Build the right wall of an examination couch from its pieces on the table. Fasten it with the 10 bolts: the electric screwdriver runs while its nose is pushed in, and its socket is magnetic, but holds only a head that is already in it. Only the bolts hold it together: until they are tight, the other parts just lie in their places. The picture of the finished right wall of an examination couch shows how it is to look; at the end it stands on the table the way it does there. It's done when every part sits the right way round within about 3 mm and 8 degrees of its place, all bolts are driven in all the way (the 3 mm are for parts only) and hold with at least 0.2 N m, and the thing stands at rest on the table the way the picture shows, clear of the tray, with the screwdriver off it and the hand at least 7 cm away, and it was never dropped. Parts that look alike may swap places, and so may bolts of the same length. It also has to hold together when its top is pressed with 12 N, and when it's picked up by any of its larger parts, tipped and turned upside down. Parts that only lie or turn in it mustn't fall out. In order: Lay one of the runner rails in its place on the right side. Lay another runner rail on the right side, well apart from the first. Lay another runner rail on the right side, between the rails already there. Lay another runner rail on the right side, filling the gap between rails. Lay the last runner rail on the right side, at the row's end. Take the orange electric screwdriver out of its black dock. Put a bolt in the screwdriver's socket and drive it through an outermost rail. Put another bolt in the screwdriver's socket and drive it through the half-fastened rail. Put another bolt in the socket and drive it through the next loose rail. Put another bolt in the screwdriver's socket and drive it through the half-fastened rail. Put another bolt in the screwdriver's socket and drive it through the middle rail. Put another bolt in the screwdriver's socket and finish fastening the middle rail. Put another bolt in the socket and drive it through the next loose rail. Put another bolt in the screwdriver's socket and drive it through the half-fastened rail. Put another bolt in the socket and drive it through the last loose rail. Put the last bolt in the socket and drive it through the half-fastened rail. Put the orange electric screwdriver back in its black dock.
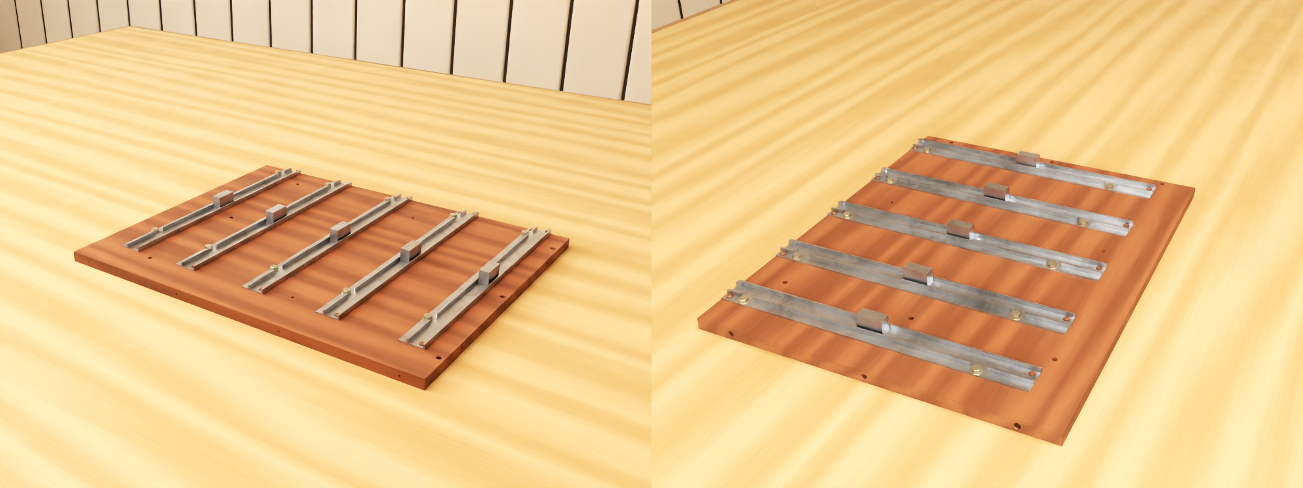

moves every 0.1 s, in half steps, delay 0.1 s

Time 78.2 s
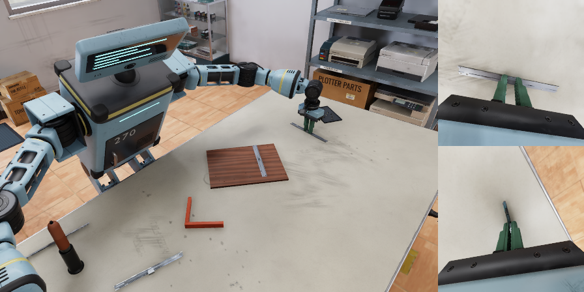C536 R394712319500600500408500462003e352640382 L591712563500600499441501581017e519646588

hold
hold
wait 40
R500498500 L500498500
R500488500 L500486500
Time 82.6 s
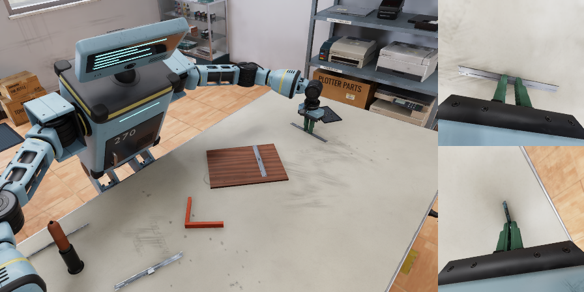C536 R394712319500600500408500462003e352640382 L591712563500600499441501581017e519646588

R500474500 L499470499
R501456501 L487458488500514500500
R502444504 L473454473500532500500
R512438514 L452460454500548500500
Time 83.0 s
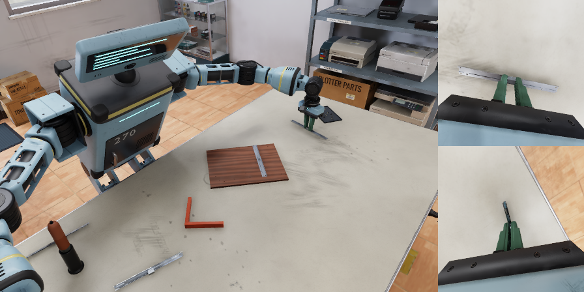C536 R394704319500600500408500462003e350636381 L588704560500600499451501587017e518643591

R522436523e487466499 L436470440500558500500
R531452531 L427482432500562500500e490486523
R535474536e494486500 L425488430500564503500
R531490531 L427494429500564503500e499492504
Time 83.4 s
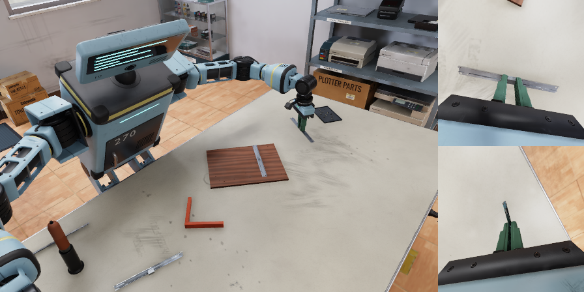C536 R400693324500600500408500462003e348630382 L575699548500600499488501599017e516641597

R520502523 L425502428500564503500
R513496512 L428494427497564500500
L424502429499566501500
L425500430500564500500
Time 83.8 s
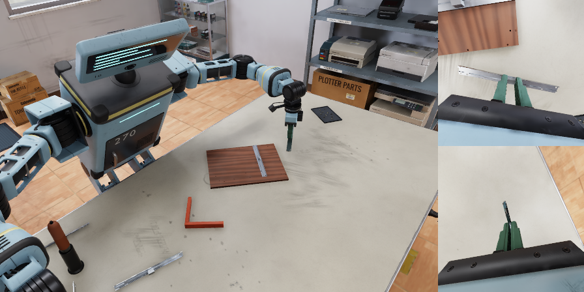C536 R404693329500600500408500462003e347630382 L559699532499600499537501593017e516641596

L425500428500564500500
L425498428500564500500
L427498429501564501500
L427500429500564503500
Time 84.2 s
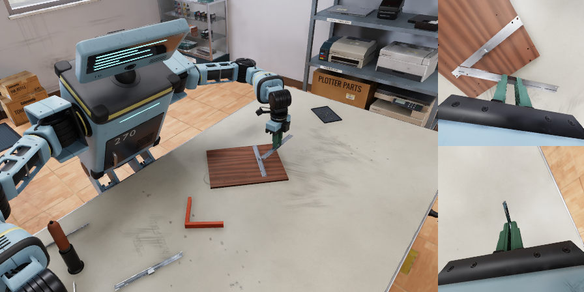C536 R404693329500600500408500462003e347630382 L541699515499600500581500559017e519645588

L425500430499564501500e516510450
L424500429500564500500
L425500428500564500500
L425502428500562500500
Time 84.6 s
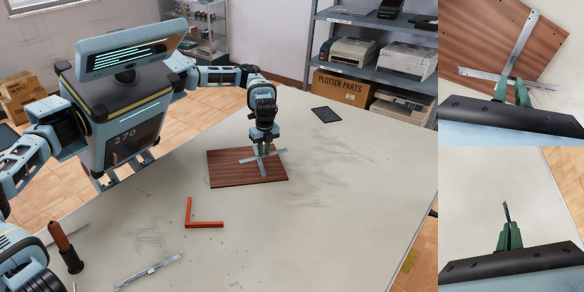C536 R404693329500600500408500462003e347630382 L526699501499600501598501520017e523648576

L427500429499562501500
L425500430499564501500e507510420
L425500430500564500500
L427500429500564500500
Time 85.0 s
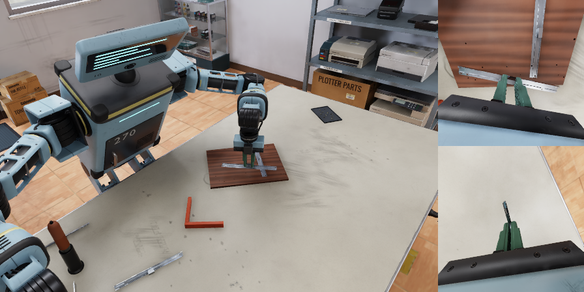C536 R404693329500600500408500462003e347630382 L510699485499600501596501471017e524651558

L427500429500564500500
L427498429500564500500
L425496430499564501500e484498410
L428496433499562501500
